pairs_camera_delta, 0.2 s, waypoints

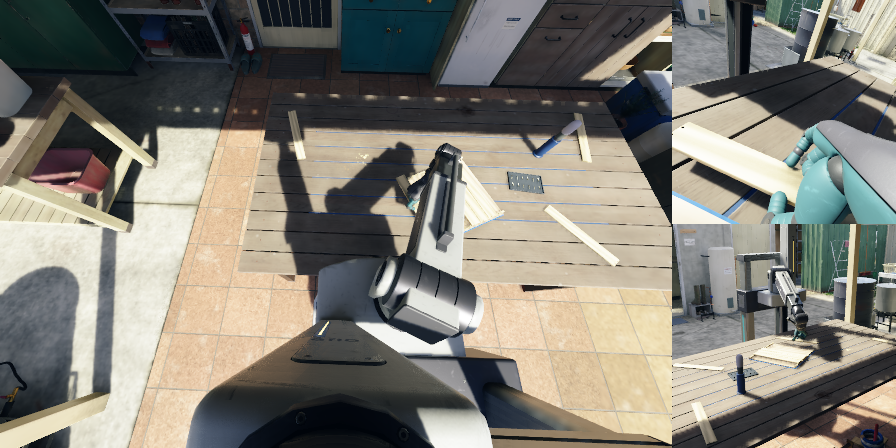R 345 -68 935, 22 63 75, -93 37 -4, 13, tips 17 25 104, 17 72 105, 7 33 70, -8 28 64, -17 31 57. Base. Camera 884, 0 -36 -93

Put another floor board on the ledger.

position x=+1 y=-1 z=-2 grip=-12 thumb thumb_x=+1 thumb_y=+8 thumb_z=-3 index index_x=+1 index_y=-9 index_z=-4 middle middle_x=+0 middle_y=+0 middle_z=+0 ring ring_x=+0 ring_y=+0 ring_z=-2 little little_x=+0 little_y=+0 little_z=+1 | base forward=+0 left=+0 turn_left=+0.0
